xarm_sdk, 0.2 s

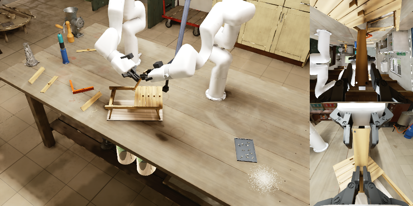R 440 4 230, -1 89 -46, 100 1 -1, 7. L 439 79 274, -1 -88 -47, 100 -1 0, 42. Camera 1419 793 1126, -63 -42 -65, -56 83 0
right.set_servo_cartesian([439.8, 3.9, 229.6, -178.5, -62.4, 89.3])
right.set_gripper_position(65)
left.set_servo_cartesian([438.7, 79.1, 273.9, -179.6, 62.2, 90.0])
left.set_gripper_position(400)

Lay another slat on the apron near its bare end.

right.set_servo_cartesian([439.6, 3.9, 229.5, -178.6, -62.5, 89.3])
right.set_gripper_position(1)
left.set_servo_cartesian([439.4, 94.1, 281.9, -179.6, 62.1, 90.1])
left.set_gripper_position(362)
